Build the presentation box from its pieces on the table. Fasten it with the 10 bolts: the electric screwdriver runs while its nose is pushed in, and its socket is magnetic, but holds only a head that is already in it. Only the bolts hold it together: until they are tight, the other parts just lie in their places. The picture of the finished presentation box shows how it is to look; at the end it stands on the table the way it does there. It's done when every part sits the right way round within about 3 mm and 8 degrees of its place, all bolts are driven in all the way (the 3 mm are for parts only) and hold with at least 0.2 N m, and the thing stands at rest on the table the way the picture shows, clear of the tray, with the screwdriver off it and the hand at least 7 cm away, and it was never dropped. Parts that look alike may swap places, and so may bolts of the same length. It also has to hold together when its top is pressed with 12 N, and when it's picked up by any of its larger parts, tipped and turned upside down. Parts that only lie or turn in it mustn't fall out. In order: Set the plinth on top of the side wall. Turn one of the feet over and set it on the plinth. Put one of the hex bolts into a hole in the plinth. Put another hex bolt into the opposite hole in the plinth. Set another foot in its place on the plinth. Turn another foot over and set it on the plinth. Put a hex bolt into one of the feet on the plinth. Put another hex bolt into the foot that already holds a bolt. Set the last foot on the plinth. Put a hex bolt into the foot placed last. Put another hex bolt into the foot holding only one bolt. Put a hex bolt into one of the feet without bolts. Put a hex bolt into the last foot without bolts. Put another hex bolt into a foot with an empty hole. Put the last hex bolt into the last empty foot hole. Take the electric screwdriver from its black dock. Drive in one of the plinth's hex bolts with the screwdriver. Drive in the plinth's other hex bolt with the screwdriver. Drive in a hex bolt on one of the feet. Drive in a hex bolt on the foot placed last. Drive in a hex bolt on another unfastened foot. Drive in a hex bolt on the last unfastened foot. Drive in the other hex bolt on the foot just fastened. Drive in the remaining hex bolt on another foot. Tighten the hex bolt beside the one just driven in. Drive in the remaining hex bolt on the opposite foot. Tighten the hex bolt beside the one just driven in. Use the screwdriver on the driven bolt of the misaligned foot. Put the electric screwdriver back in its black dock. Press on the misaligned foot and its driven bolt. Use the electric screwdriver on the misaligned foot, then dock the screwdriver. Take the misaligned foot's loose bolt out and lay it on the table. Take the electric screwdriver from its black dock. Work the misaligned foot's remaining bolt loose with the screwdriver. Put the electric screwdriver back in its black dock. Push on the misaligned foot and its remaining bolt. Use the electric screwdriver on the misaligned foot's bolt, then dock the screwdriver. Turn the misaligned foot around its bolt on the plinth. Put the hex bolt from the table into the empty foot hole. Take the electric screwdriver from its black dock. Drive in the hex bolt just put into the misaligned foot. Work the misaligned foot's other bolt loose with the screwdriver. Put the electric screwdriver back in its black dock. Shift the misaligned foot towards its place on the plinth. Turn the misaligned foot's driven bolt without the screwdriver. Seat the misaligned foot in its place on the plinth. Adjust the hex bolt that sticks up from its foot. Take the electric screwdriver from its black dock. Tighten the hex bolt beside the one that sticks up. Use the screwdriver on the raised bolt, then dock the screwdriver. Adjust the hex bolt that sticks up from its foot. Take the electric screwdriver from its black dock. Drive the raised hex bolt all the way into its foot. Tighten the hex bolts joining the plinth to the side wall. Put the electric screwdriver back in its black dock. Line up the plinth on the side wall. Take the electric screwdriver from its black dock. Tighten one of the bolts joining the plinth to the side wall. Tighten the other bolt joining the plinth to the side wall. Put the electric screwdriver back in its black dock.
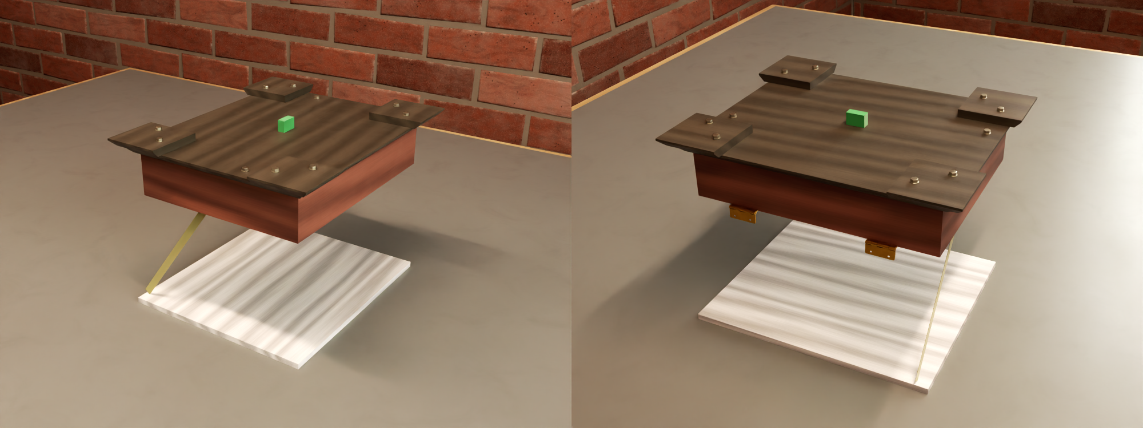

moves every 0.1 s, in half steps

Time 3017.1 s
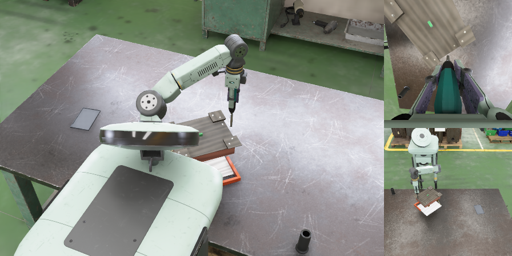C544 R533773579500600499519501598027e461745537

R462502553502442500500
R475504533502452500500
R487504518500466500500
R497502509500482500500
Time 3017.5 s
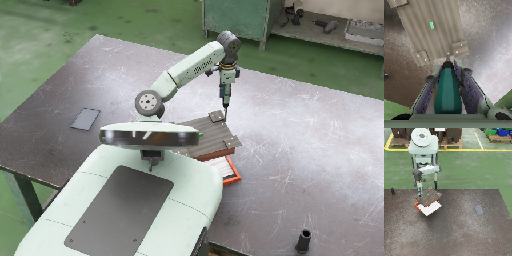C544 R528774585500600499489501599027e459744536

hold
hold
hold
hold
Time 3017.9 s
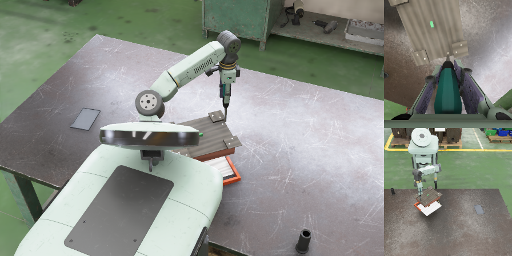C544 R528774585500600499488501599027e459744536

hold
hold
hold
hold
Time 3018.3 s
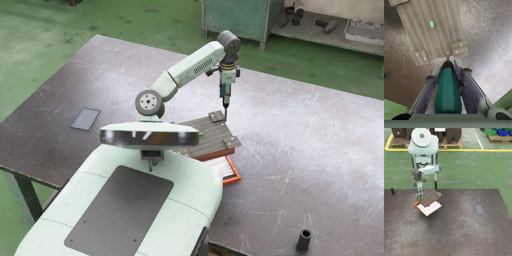C544 R529774585500600499488501599027e459744536

hold
hold
hold
hold
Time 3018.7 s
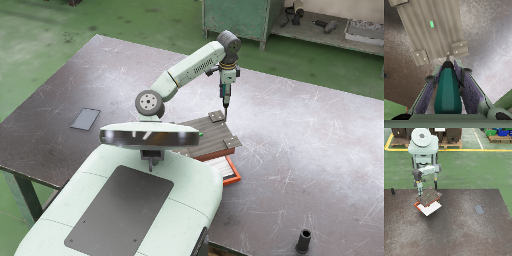C544 R529774585500600499488501599027e459744536

hold
hold
hold
hold
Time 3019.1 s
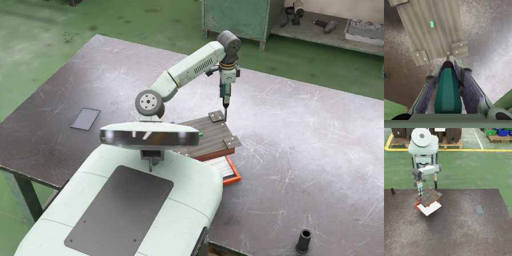C544 R529774585500600499488501599027e459744536

hold
hold
hold
hold
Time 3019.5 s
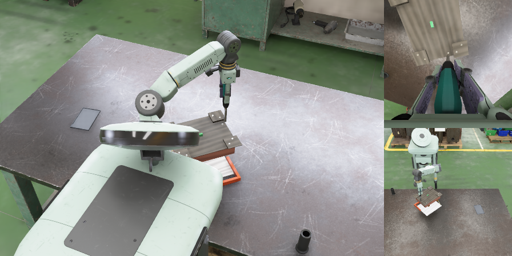C544 R529774585500600499488501599027e459744536

hold
hold
hold
hold
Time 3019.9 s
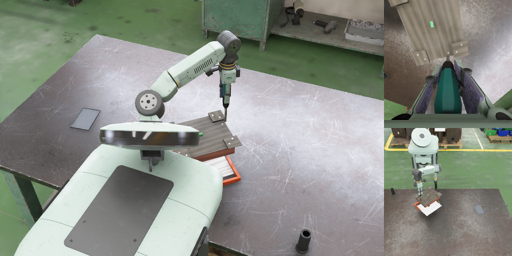C544 R529774585500600499488501599027e459744536

hold
hold
hold
hold
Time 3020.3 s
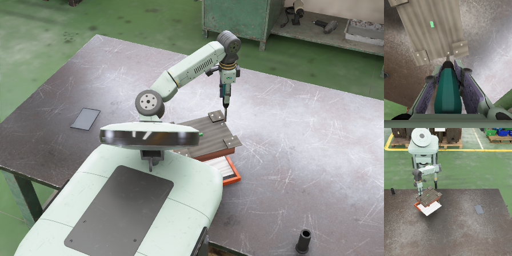C544 R529774585500600499488501599027e459744536

hold
hold
hold
hold
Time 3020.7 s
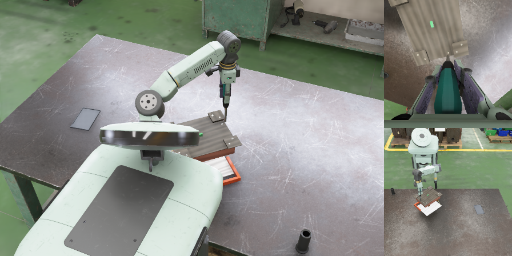C544 R529774585500600499488501599027e459744536

hold
hold
hold
hold
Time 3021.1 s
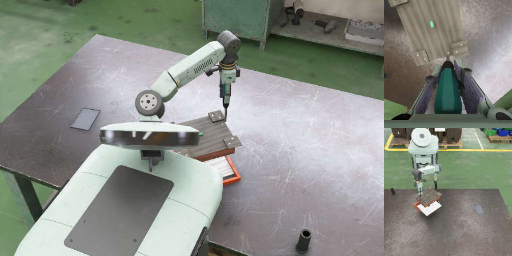C544 R529774585500600499488501599027e459744536

hold
hold
hold
hold
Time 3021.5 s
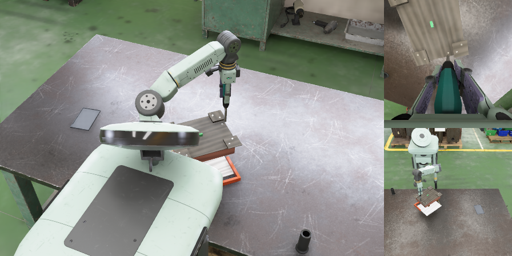C544 R529774585500600499488501599027e459744536

hold
hold
hold
hold
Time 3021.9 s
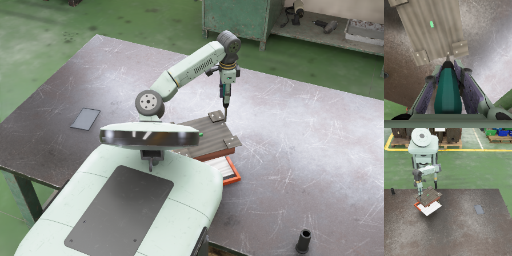C544 R529774585500600499488501599027e459744536

hold
hold
hold
hold
